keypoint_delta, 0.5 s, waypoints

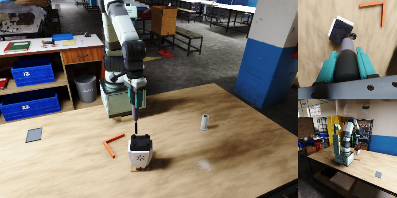R -52 446 712, 0 100 0, -61 0 80, 37. Camera 797, 1 52 86, 100 -1 0

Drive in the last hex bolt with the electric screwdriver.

R494501506477501530522501471
